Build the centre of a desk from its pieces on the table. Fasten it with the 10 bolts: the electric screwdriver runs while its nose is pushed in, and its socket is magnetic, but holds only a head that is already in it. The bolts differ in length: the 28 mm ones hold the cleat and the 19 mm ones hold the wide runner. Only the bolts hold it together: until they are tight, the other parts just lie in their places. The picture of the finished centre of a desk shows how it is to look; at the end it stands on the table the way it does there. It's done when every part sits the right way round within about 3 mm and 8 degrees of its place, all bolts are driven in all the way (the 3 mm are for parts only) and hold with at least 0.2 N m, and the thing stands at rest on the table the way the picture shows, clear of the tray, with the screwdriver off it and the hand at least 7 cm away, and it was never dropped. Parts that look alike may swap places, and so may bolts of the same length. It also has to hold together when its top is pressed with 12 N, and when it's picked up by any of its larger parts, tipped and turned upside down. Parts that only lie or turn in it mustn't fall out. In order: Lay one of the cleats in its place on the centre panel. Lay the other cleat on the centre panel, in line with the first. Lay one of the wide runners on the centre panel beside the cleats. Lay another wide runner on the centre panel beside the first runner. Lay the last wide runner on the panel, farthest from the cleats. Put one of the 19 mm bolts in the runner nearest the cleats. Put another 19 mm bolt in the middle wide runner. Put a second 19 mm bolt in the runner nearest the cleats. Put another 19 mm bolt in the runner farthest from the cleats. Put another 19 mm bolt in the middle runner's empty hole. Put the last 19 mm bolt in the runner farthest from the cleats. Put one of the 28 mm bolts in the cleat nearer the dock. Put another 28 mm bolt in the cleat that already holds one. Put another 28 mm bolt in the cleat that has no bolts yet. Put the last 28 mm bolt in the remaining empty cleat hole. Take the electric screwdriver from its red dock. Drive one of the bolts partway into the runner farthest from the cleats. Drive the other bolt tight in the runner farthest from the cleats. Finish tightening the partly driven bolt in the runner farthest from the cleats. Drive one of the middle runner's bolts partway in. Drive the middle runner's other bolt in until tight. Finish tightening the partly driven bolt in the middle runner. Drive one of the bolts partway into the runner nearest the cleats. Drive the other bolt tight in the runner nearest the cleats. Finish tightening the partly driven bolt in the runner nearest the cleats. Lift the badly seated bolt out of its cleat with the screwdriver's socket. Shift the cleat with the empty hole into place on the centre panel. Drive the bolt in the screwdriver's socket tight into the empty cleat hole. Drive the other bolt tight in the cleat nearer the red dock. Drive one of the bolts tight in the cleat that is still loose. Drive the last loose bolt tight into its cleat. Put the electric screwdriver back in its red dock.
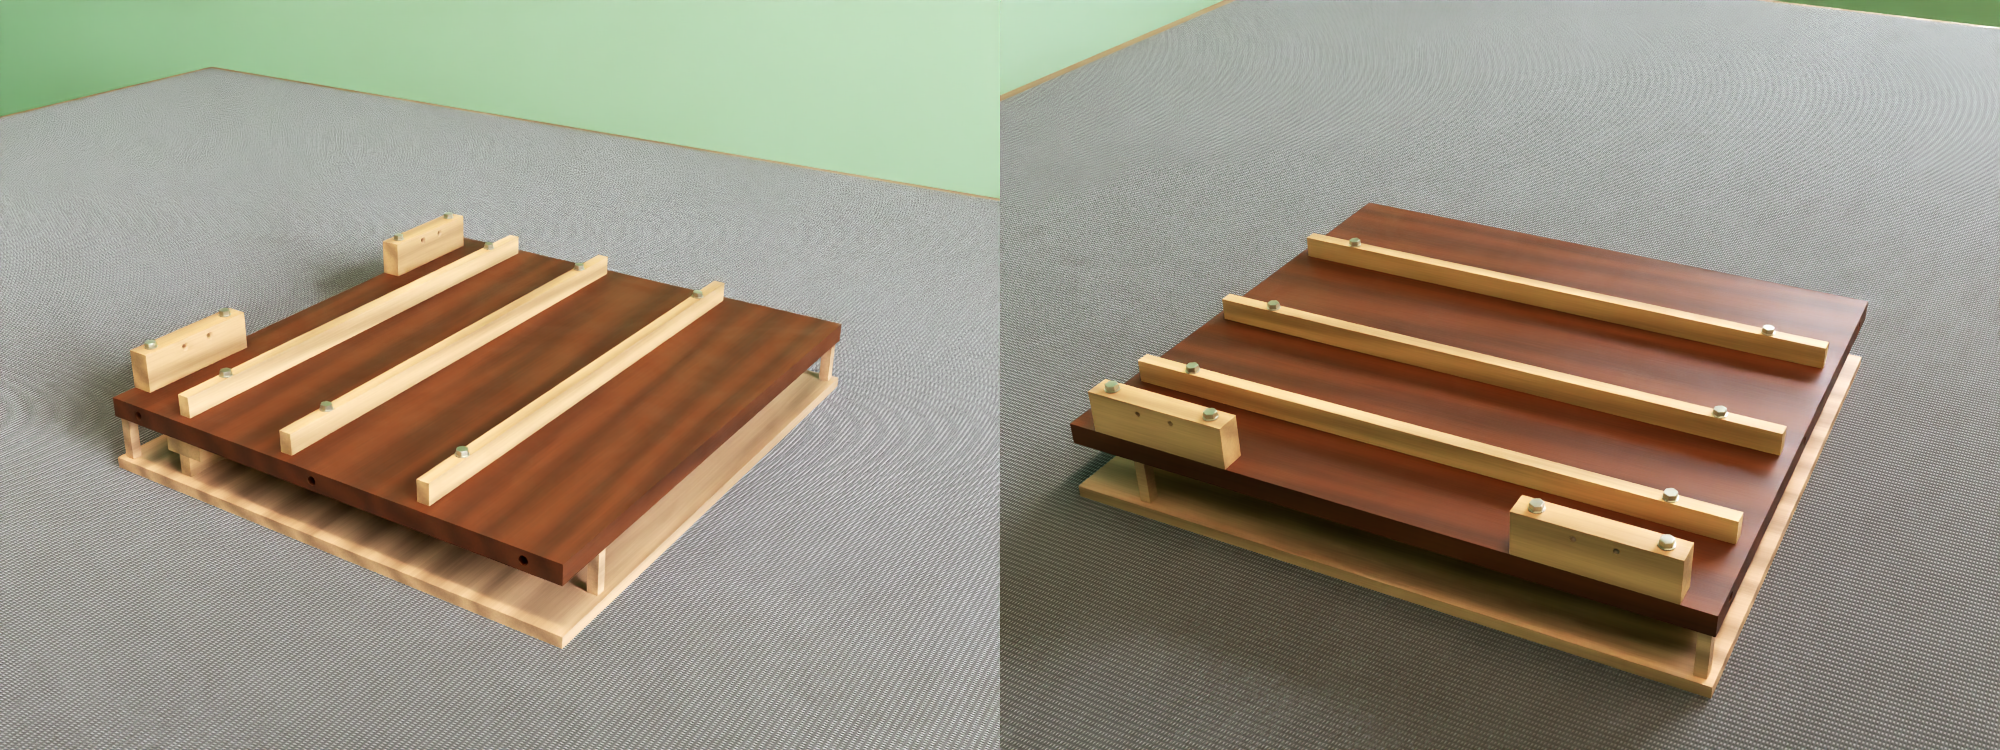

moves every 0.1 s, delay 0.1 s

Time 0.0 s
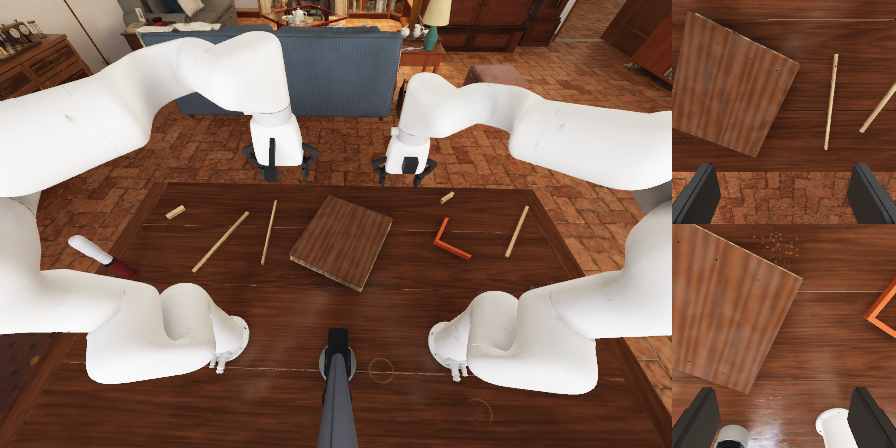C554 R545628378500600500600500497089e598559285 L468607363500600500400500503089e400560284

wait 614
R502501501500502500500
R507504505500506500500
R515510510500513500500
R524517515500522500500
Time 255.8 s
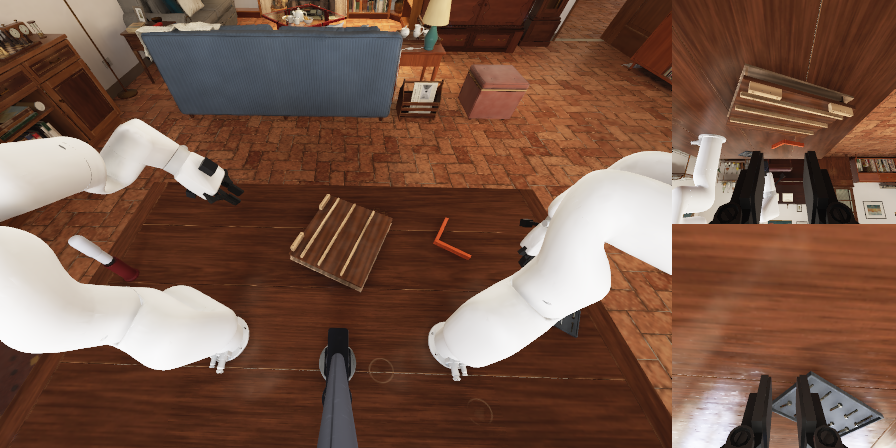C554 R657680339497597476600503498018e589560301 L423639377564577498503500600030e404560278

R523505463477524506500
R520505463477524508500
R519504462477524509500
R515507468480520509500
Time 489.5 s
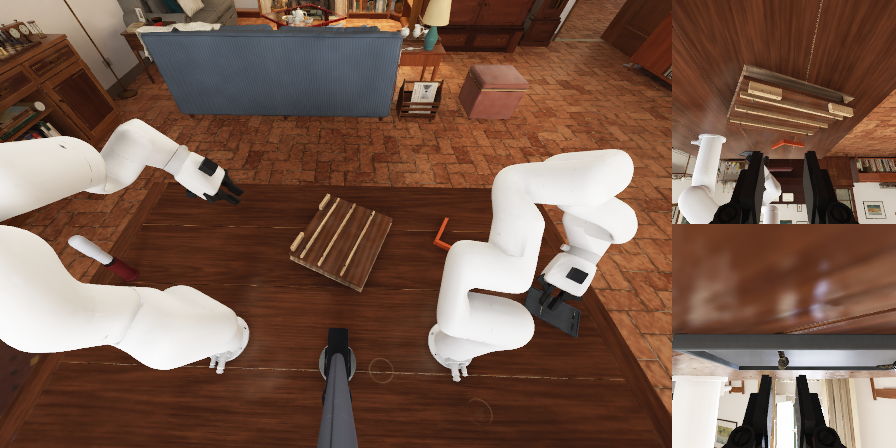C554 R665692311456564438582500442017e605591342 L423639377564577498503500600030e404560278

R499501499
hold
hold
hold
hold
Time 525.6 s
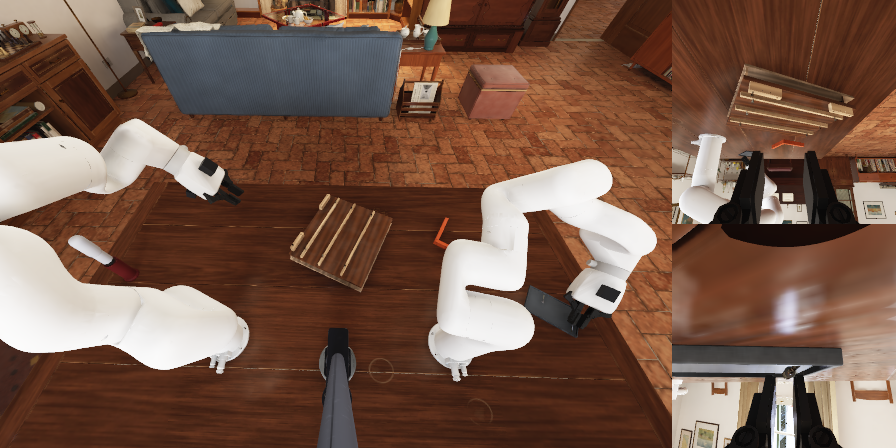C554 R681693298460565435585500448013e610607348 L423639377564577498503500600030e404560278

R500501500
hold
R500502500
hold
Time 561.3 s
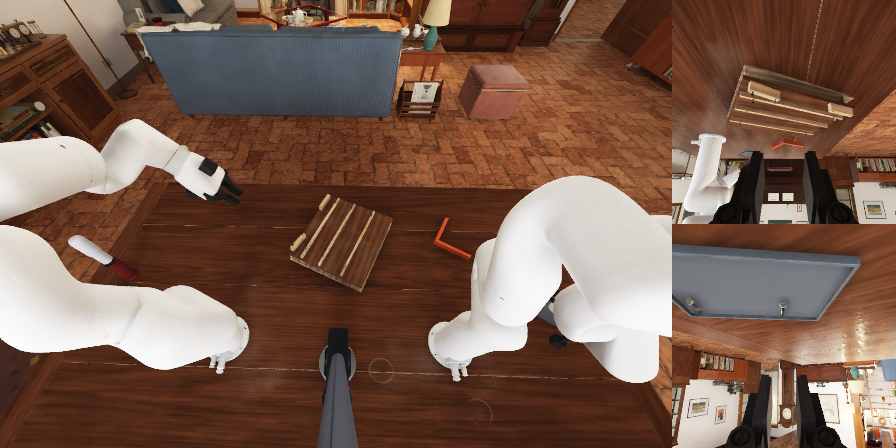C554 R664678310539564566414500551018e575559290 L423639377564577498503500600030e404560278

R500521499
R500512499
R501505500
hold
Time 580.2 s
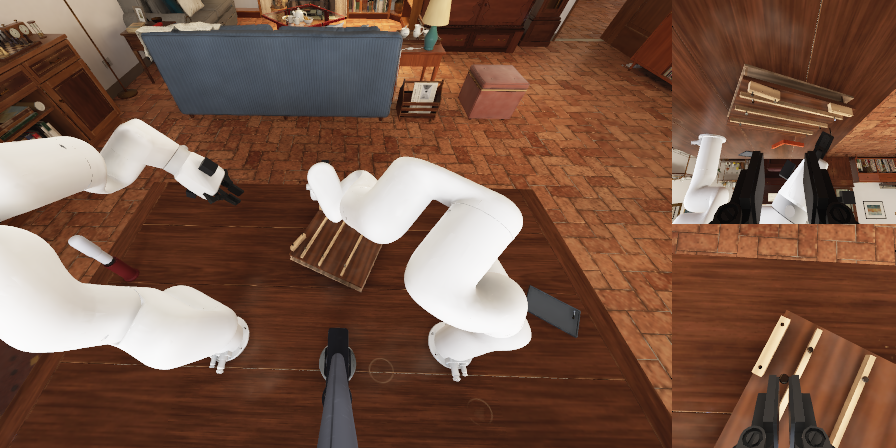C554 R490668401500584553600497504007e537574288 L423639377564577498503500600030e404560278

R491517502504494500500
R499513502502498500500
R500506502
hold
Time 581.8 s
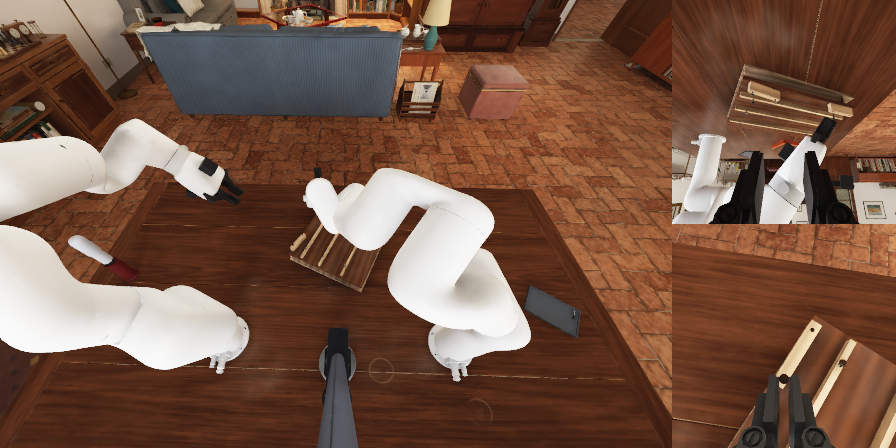C554 R486675402496581558599496512007e532579289 L423639377564577498503500600030e404560278

R500503500
hold
R500502500
R500502500
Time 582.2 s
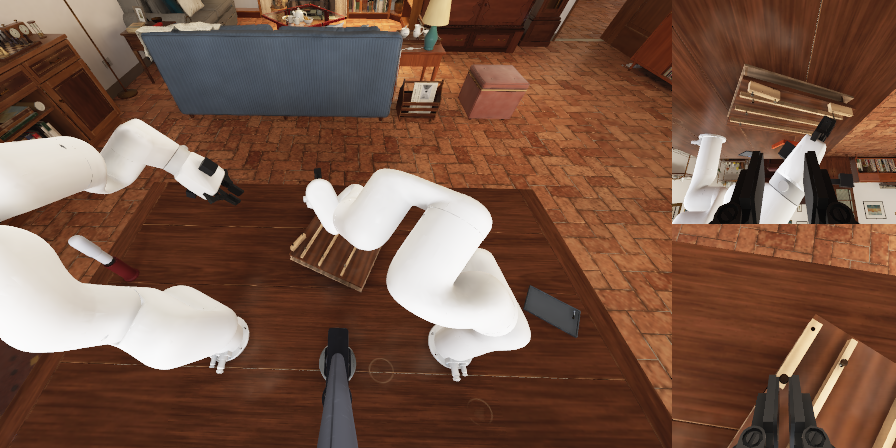C554 R486676402496581558599496512007e532579290 L423639377564577498503500600030e404560278

R500502500
R500502500
R500502500
R500502500
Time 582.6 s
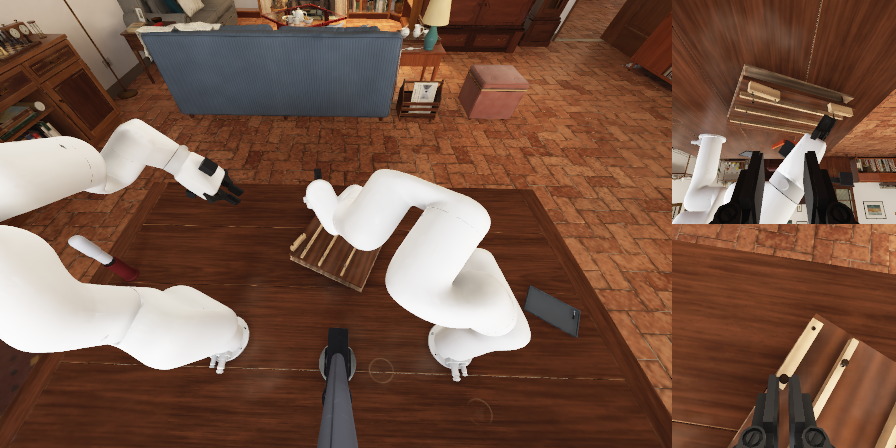C554 R486676402496581558599496512007e532579290 L423639377564577498503500600030e404560278

R500502501
R500502500
R500502500
R500502500
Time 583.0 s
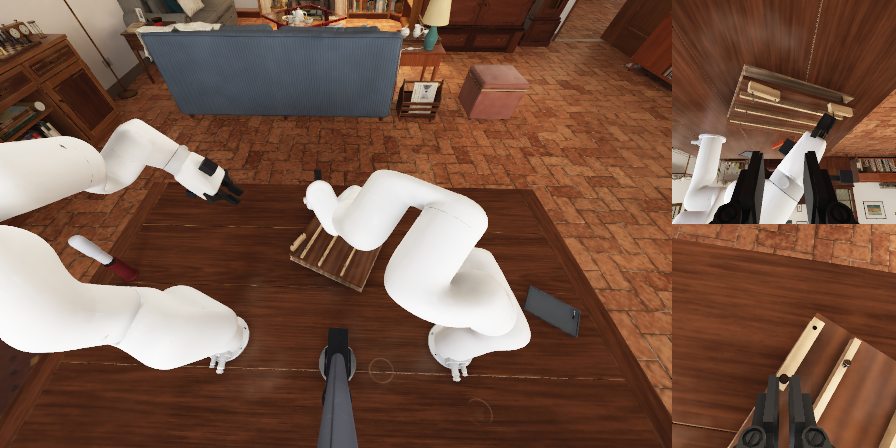C554 R486677402496581558599496512007e531580290 L423639377564577498503500600030e404560278

R500502500
R500502500
hold
R500502500
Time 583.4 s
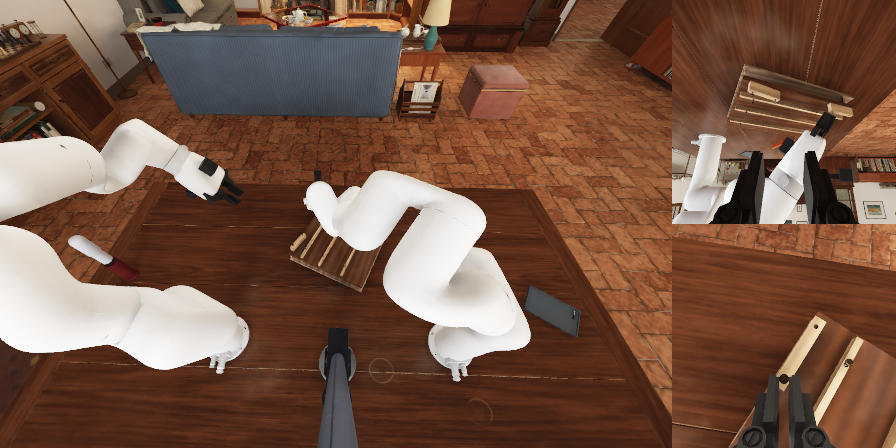C554 R486678402496581558599496512007e531580291 L423639377564577498503500600030e404560278

R500502500
R500502500
R500502500
R500502500
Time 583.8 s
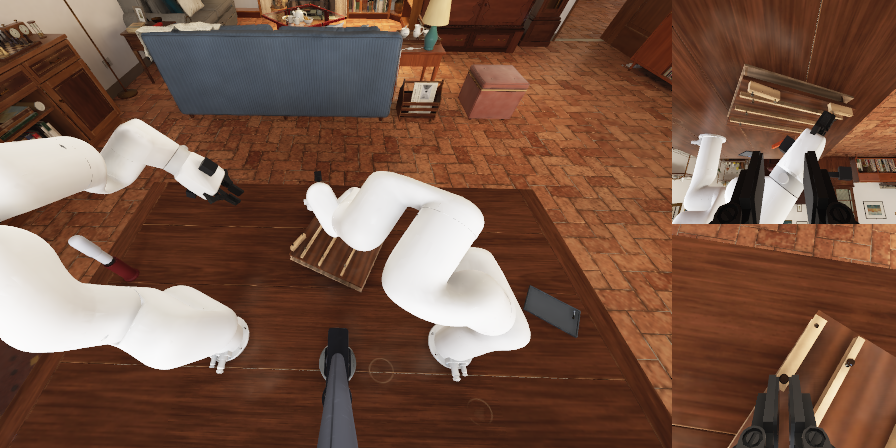C554 R486679402496581558599496512007e530580291 L423639377564577498503500600030e404560278

R500502500
hold
hold
hold
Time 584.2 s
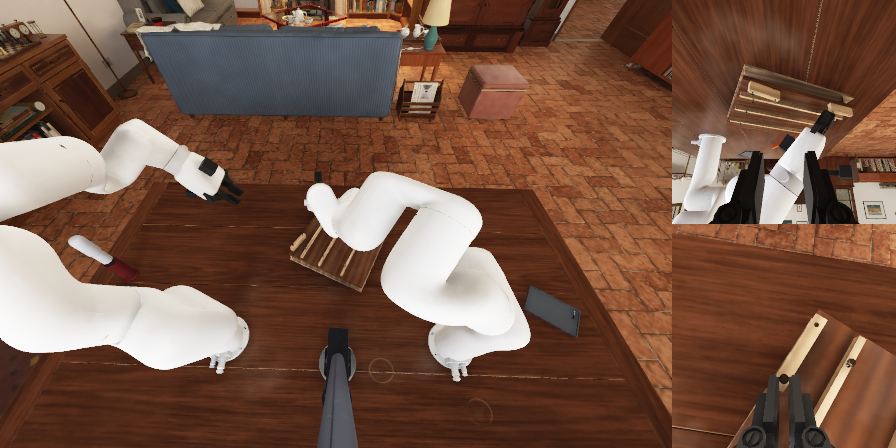C554 R486680402496581558599496512007e530581291 L423639377564577498503500600030e404560278

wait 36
R500500500500500500510
hold
hold
hold
hold
hold
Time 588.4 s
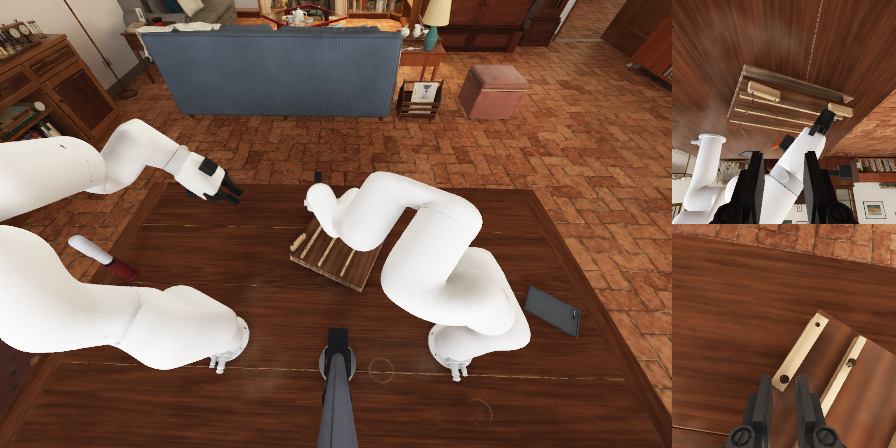C554 R486680402496581558599496512017e530581291 L423639377564577498503500600030e404560278

R500499500
R500496500
R503491500499502500500
R512485500496505500500
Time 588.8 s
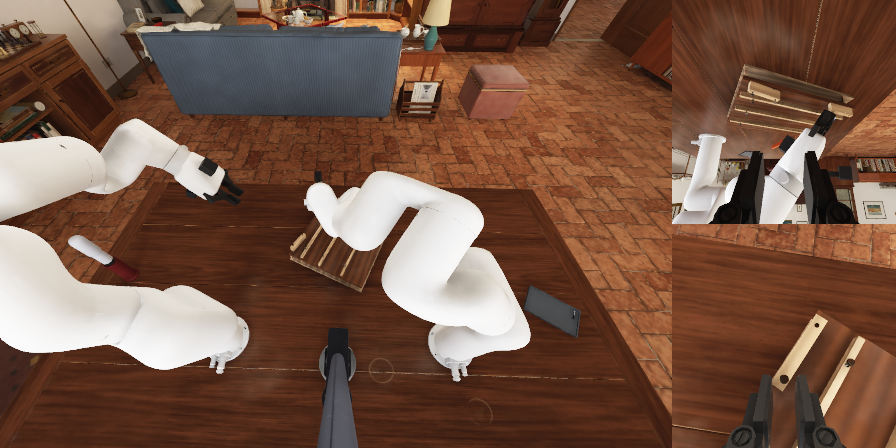C554 R486679402496581558599496512017e530580291 L423639377564577498503500600030e404560278

R524484501494510501503
R538489503491516501503
R545496501487520502497
R550498502486524503500
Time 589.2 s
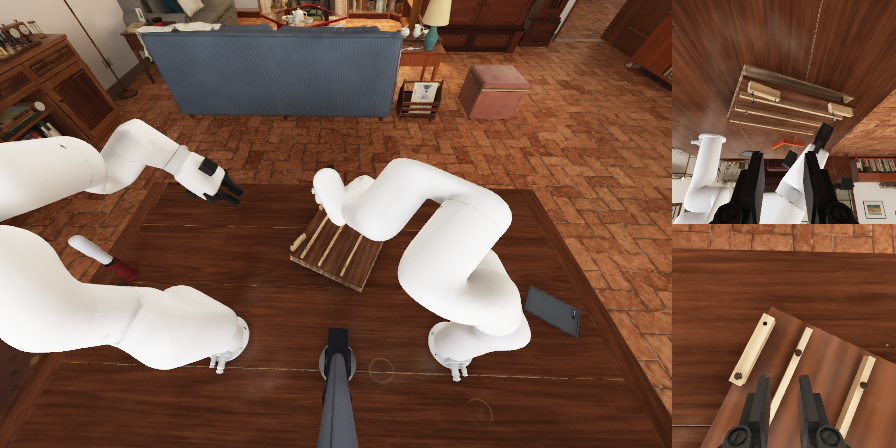C554 R498674402504587549600498494020e536575290 L423639377564577498503500600030e404560278

R551501500485524503500
R553502497485525504500
R555500498486525505500
R552502494487524506500
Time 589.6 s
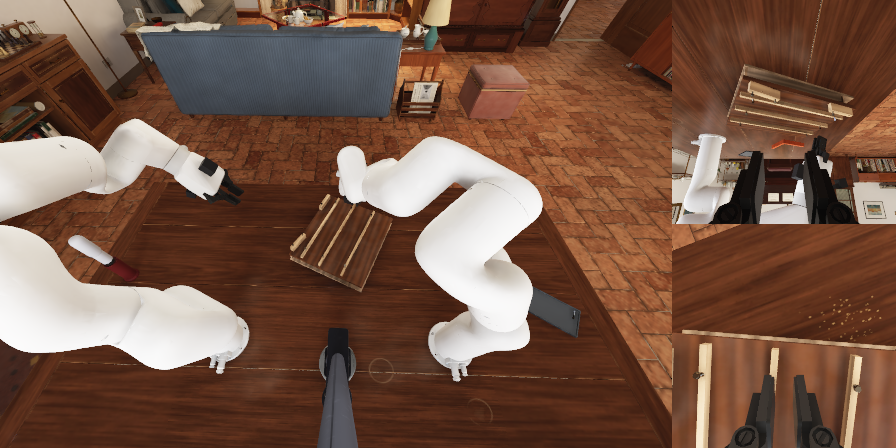C554 R521674402513596526591499459014e542571295 L423639377564577498503500600030e404560278

R552502492488525507500
R553504491490524507500
R552503491492523507500
R554503489493524505500
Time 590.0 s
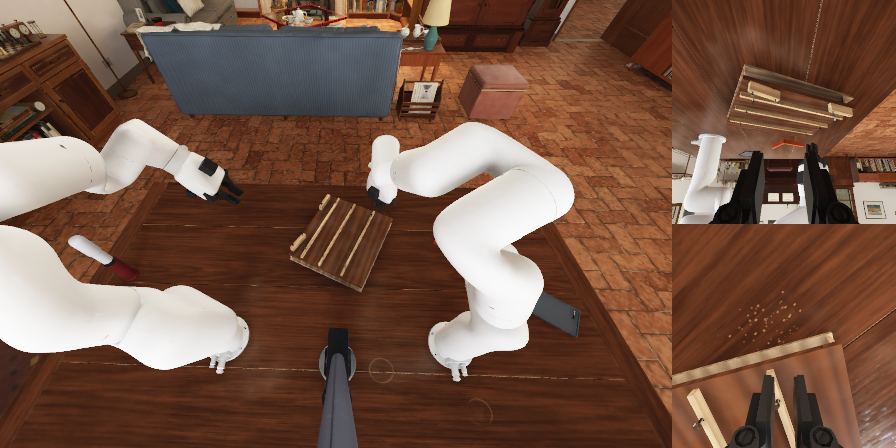C554 R543675398508599506571499429014e550568300 L423639377564577498503500600030e404560278

R552502487495524504500
R551502485498524502500
R553501485499525501500
R550502482499524500500
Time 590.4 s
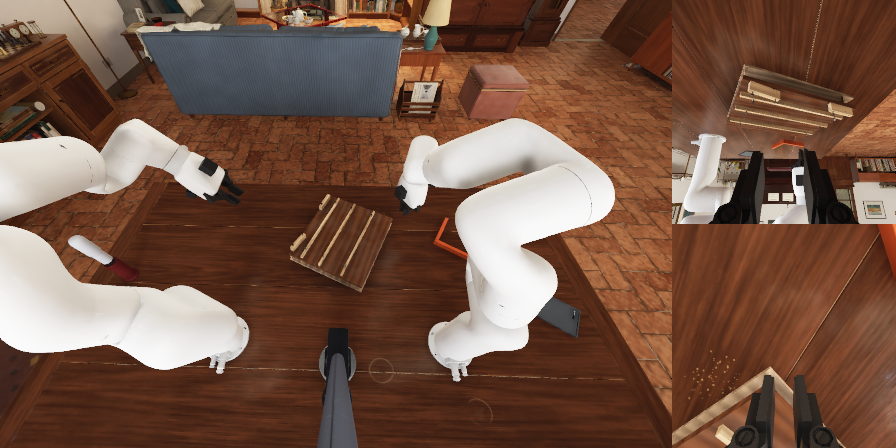C554 R566676393503600499541498409014e557565300 L423639377564577498503500600030e404560278

R552503480500525500500
R548504480500524500500
R548503480500524499500e499500497
R545503480500524499500
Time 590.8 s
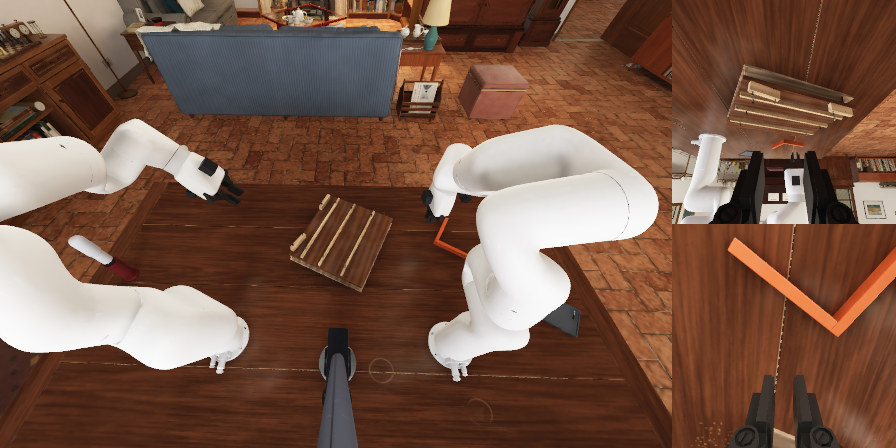C554 R588677384502600497504497400014e563562298 L423639377564577498503500600030e404560278

R543503479500524500500e495502501
R546502476499525500500
R544501475500525500500
R545501472500526499500e496502503
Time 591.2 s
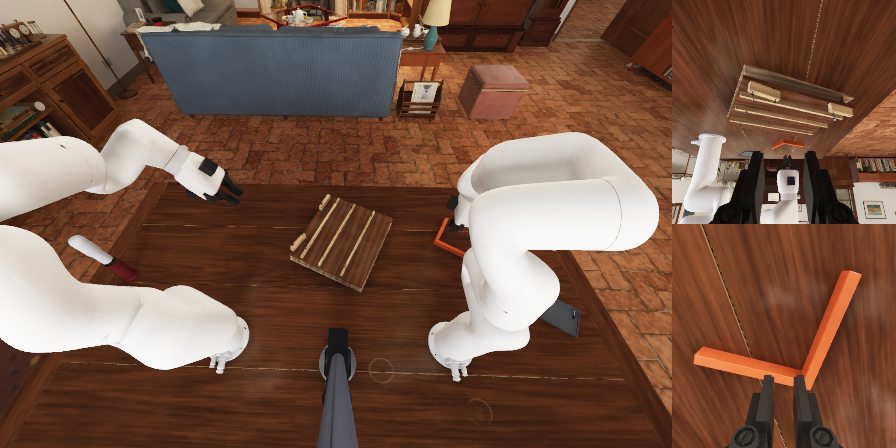C554 R607678374501600496468497405014e561563298 L423639377564577498503500600030e404560278

R544503468500526499500
R541503469500524500500e501501507
R542503467500525500500
R541501468500526500500
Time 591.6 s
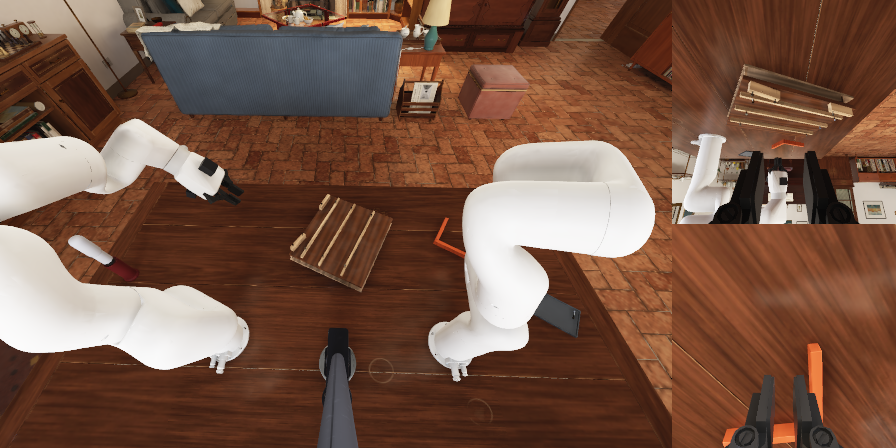C554 R626679361500600497435497424014e561563299 L423639377564577498503500600030e404560278

R540501466500527500500e508500510
R539501466501527500500
R537503465503527500500
R538503463507528500500
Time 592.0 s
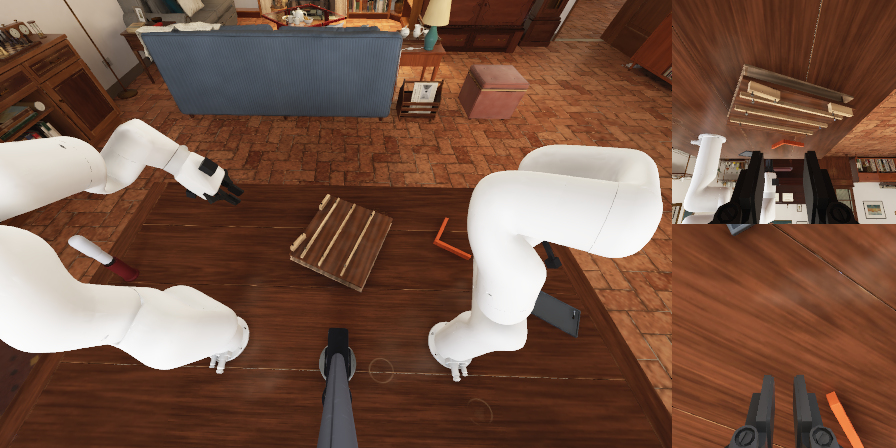C554 R643680346498600498410497457014e565563303 L423639377564577498503500600030e404560278

R535502464511527501500e518495496
R535502462516527501500
R533503463520526499500
R531504463521526497500
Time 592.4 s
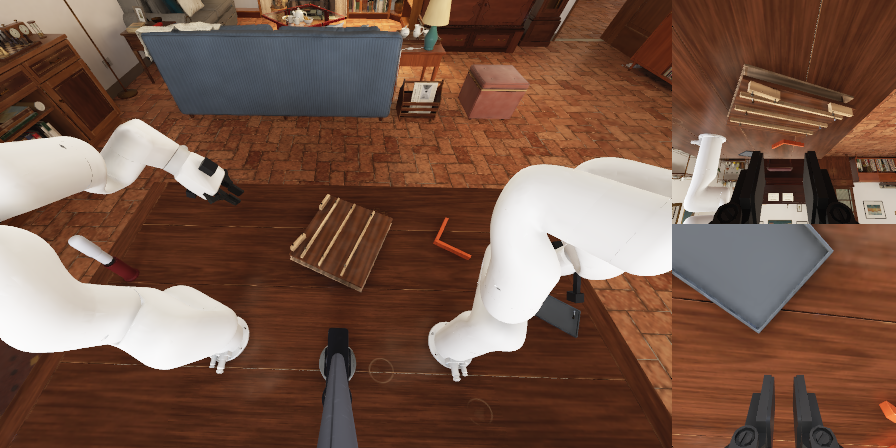C554 R659681330499598519400500496014e575560301 L423639377564577498503500600030e404560278

R528503463522525496500
R524501464522524494500
R523501464521524492500
R523501465520524490500
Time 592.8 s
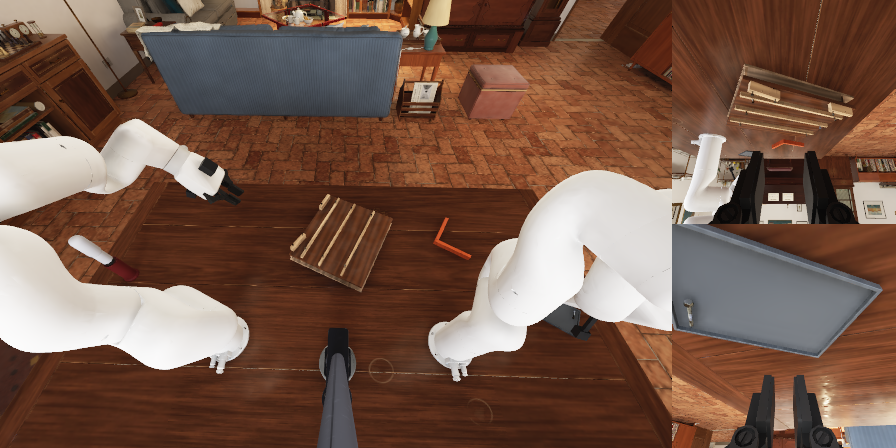C554 R671682314518586547406501534014e584558293 L423639377564577498503500600030e404560278

R520504468519523490500
R517508473516520491500
R513510479512516493500
R508509488507509495500
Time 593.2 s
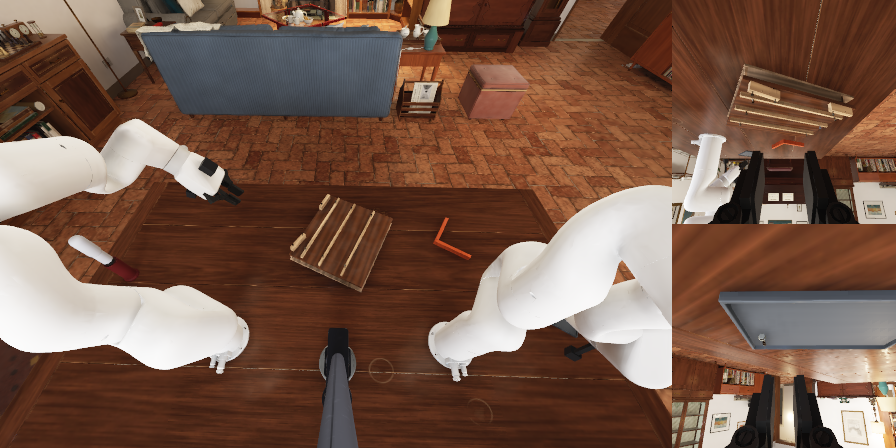C554 R679685301546568557422500562014e593558285 L423639377564577498503500600030e404560278

R504508495503504498500
R501504499
R500501500
hold
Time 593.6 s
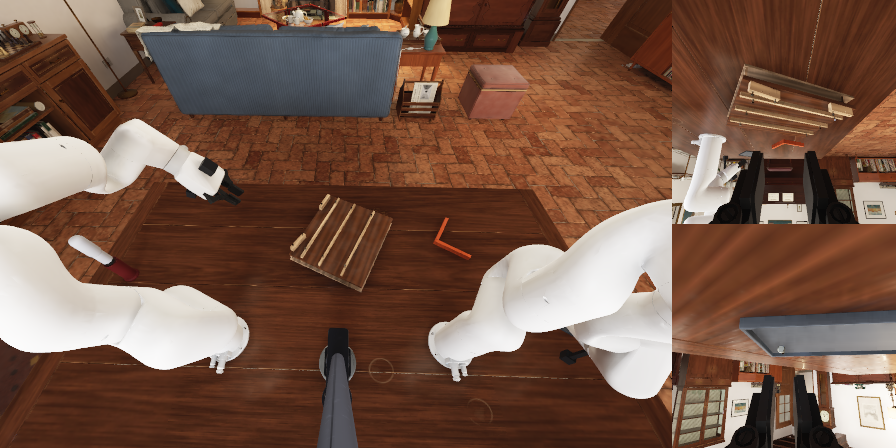C554 R680687298551564557426500567014e599560280 L423639377564577498503500600030e404560278

hold
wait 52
R501501501
R503503503
R506506506
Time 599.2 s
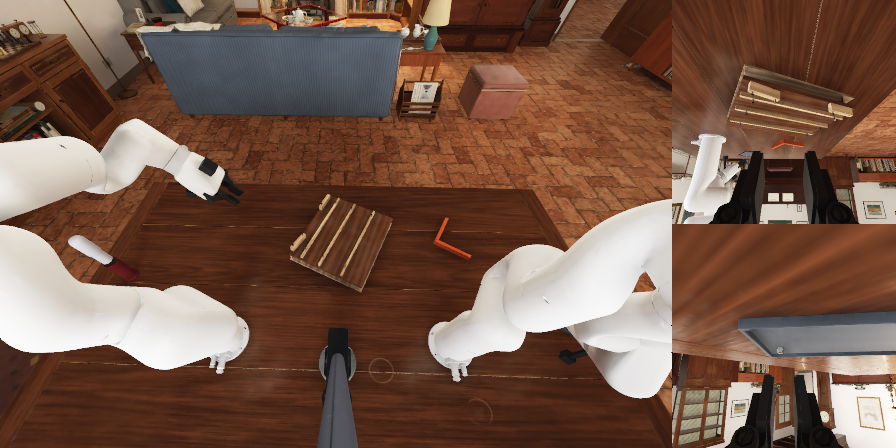C554 R680687299551564557426500567014e600560280 L423639377564577498503500600030e404560278

R510510508e518506487
R509512508500499500500
R506508506
R502505504
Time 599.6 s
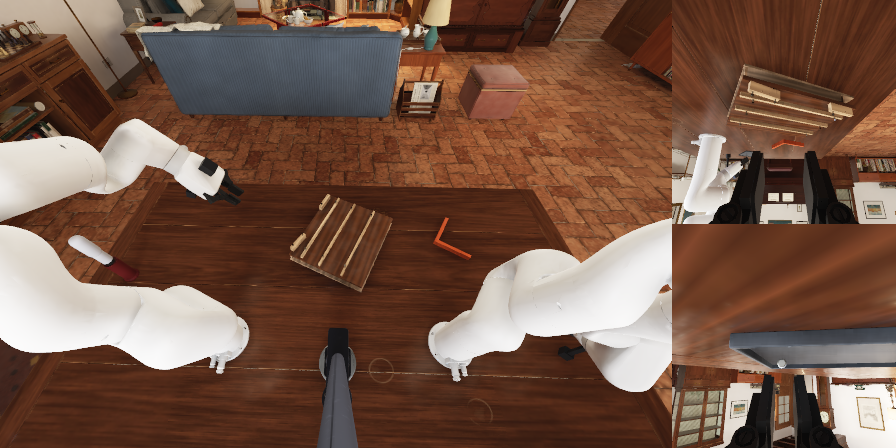C554 R684691302550564558425499566014e606562275 L423639377564577498503500600030e404560278

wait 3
R500500500
hold
hold
R500501500500500500496
hold
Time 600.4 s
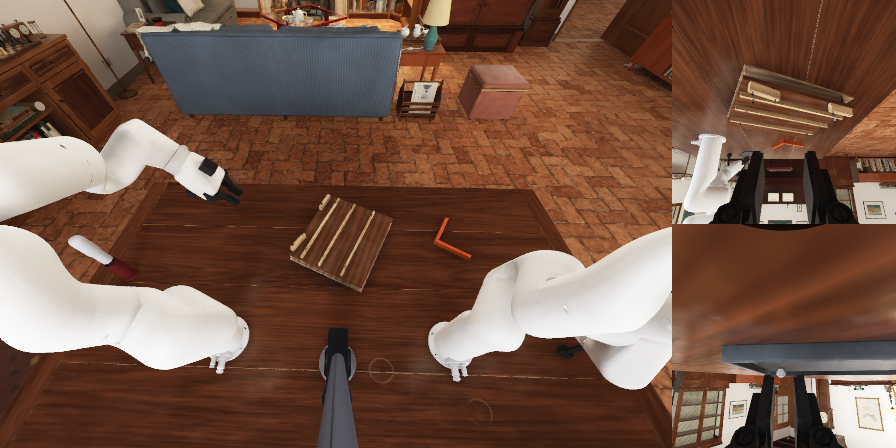C554 R684693303550564558425500566014e608563274 L423639377564577498503500600030e404560278

R500502500
hold
R500502500
hold
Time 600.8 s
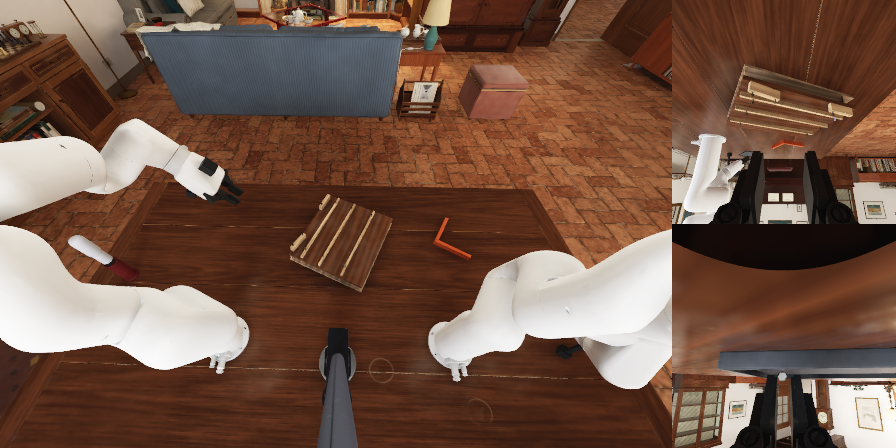C554 R684693303550564558425500566009e609563274 L423639377564577498503500600030e404560278

R501501499
R501501499
hold
hold
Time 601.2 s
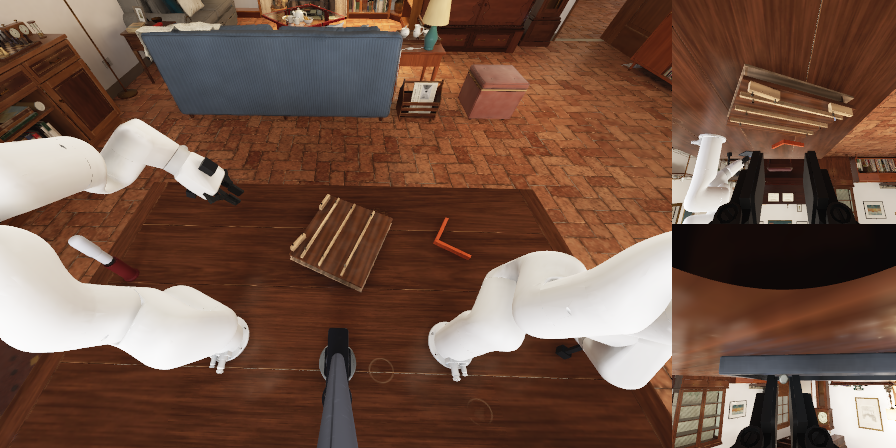C554 R684694303550564558425499566009e609563274 L423639377564577498503500600030e404560278

R500501500
hold
hold
hold
R500501500500500500497
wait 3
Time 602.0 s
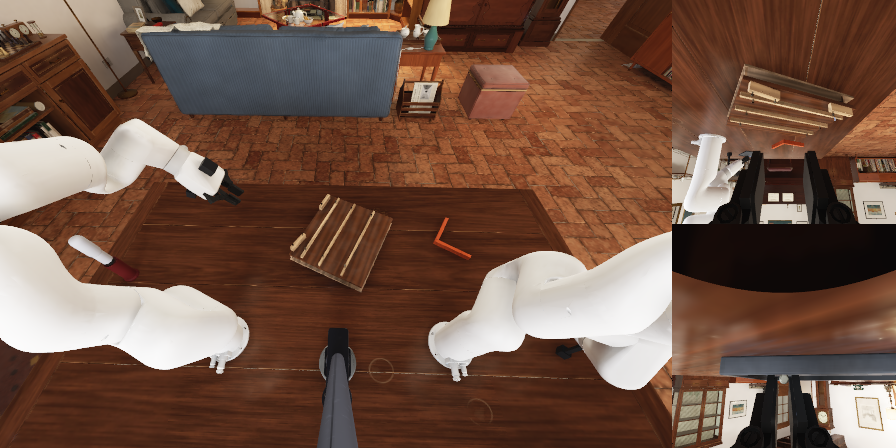C554 R684694303550564558425499566008e609563274 L423639377564577498503500600030e404560278

hold
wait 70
R499497500
R498491502499500501500
R495482507496501503500
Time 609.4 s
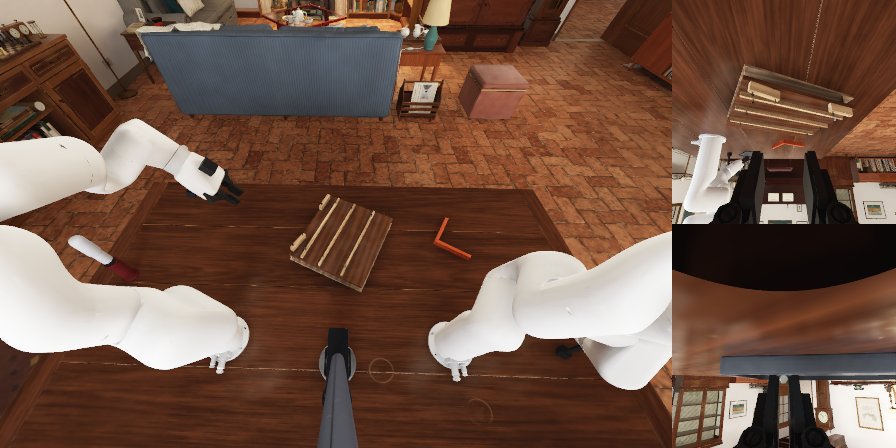C554 R684693303550564558425499566007e609563274 L423639377564577498503500600030e404560278

R491477514494502506500
R484480523490504510500
R477487530486505514500
R477492530486506514500
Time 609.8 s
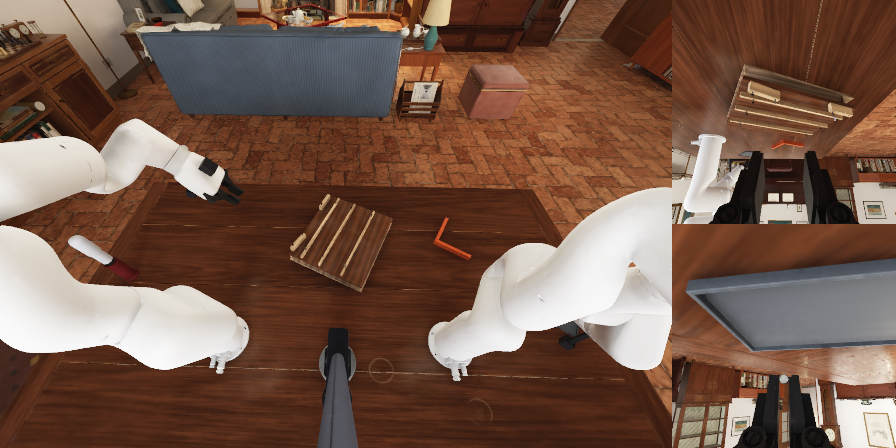C554 R680685308546573550427499569007e594559286 L423639377564577498503500600030e404560278

R482495525488505511500
R484498523489504510500
R485497524490505510500e478503516
R481495529491505510500e466507527
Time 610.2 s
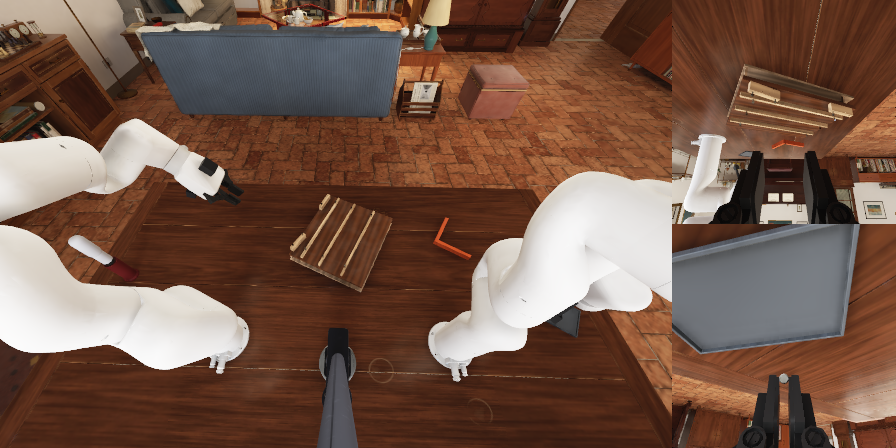C554 R671683319534589532433499574007e584558293 L423639377564577498503500600030e404560278

R476498528490506511500
R472498530490507512500e460515531
R469497534490507512500
R466497537491508512500
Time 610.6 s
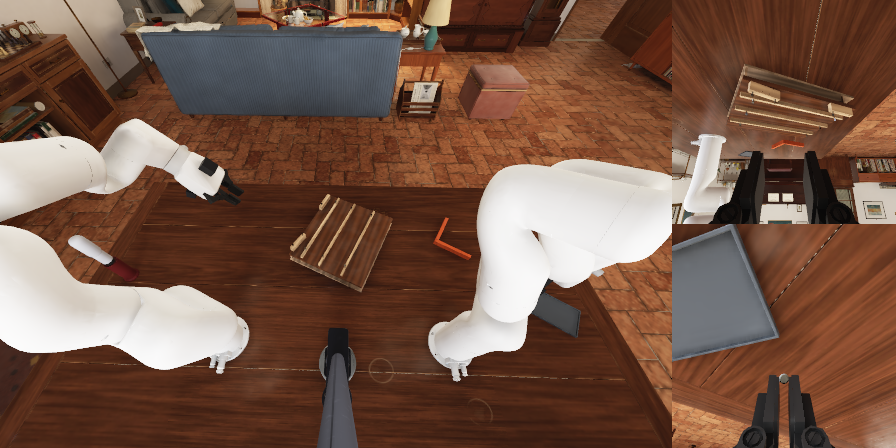C554 R662681332521596516440500580007e568563306 L423639377564577498503500600030e404560278

R465496538492508511500e475515516
R464495537494508510500
R462493536496507509500
R460492538497507507500e481509501
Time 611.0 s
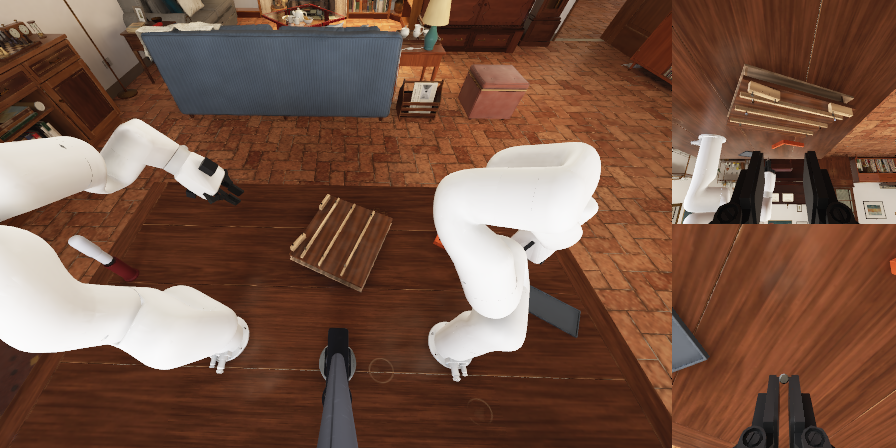C554 R647680348507600502449502586007e556570313 L423639377564577498503500600030e404560278

R460493539498507505500
R459494539499507503500
R459494536500508502500e482508495
R457494536501507502500
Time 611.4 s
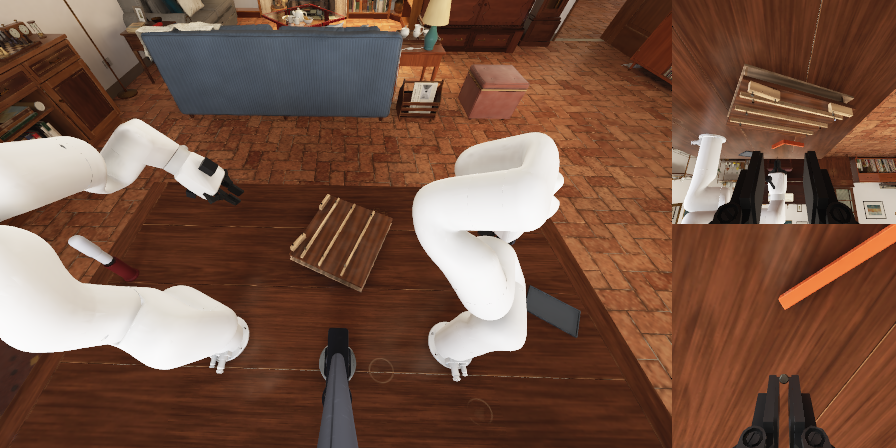C554 R630677363500600497459503591007e548574312 L423639377564577498503500600030e404560278

R458496532501507501500
R458497530501507501500e484509494
R455497530500507501500
R456496527500507501500
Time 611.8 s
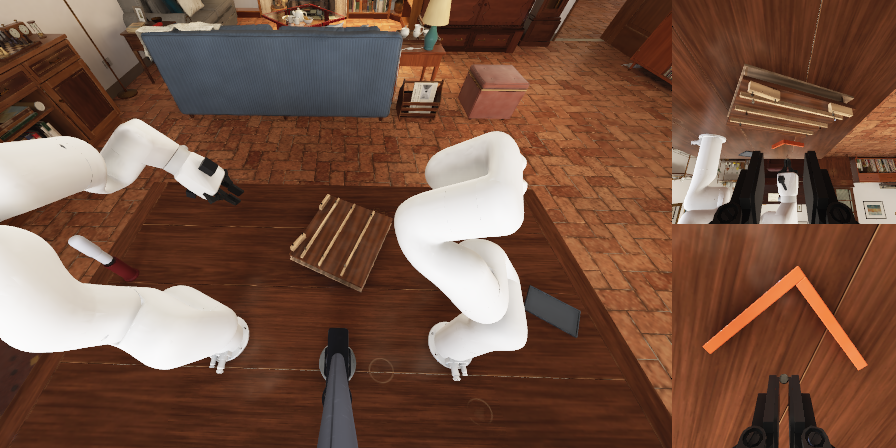C554 R611676377499600498469502595007e540578309 L423639377564577498503500600030e404560278

R454496526500506500500
R455495524501507500500
R453495524501507501500e488509495
R455495523500507502500
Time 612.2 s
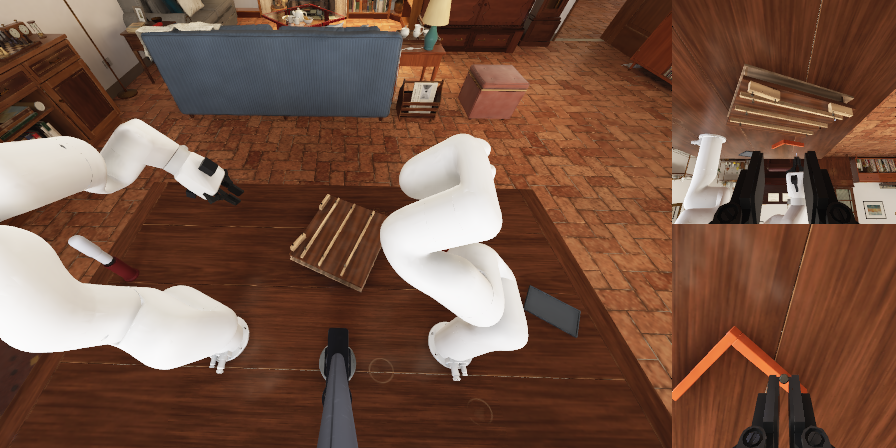C554 R591674389498600498479502598007e534581306 L423639377564577498503500600030e404560278

R452495524500506503500
R452494524500506504500
R451495520499506505500
R451495518500507506500
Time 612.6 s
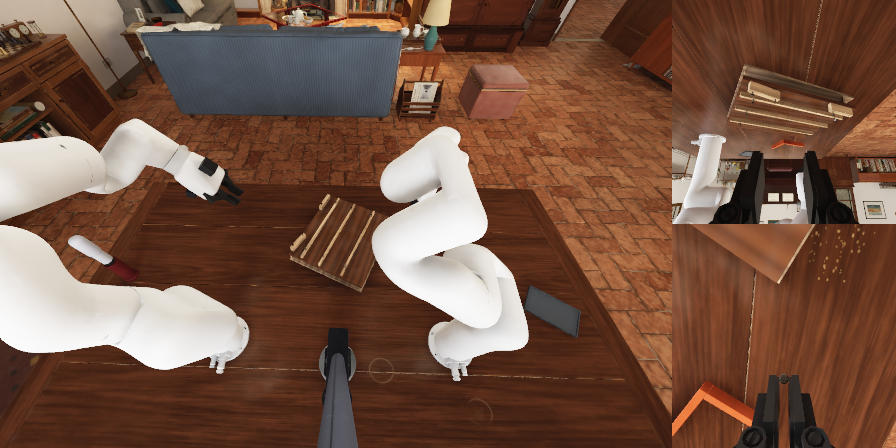C554 R570672399494600498489501599007e531584306 L423639377564577498503500600030e404560278

R451495517500507507500
R449495517500507508500
R449496516500507509500e498505505
R448497516500507510500
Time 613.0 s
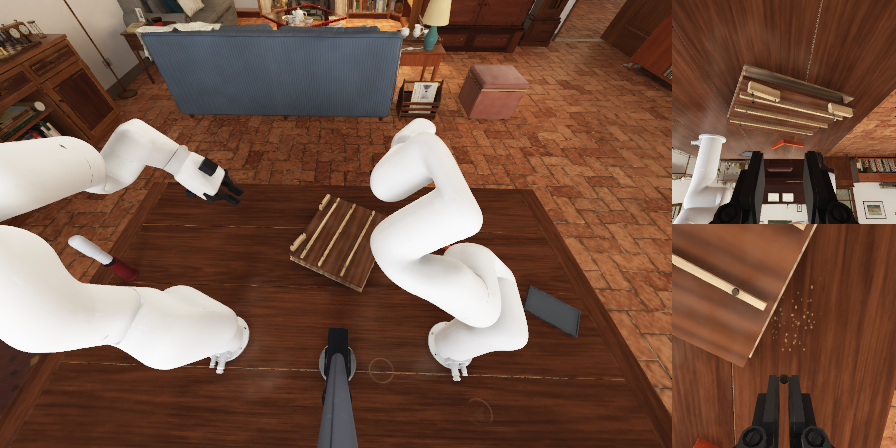C554 R549670406485599499499501600007e531585307 L423639377564577498503500600030e404560278

R448497515501506512500
R448496514502506513500
R449495512502507514500
R448495510502507515500
